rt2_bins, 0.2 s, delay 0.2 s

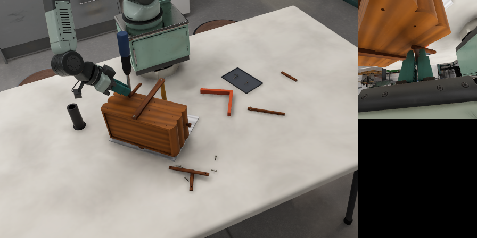R 325 -214 187, -5 66 -75, -100 -7 0, 10. Camera 1240 -337 920, -67 22 -70, 39 92 -8

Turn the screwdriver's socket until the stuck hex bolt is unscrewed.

0 129 129 127 127 126 157 255
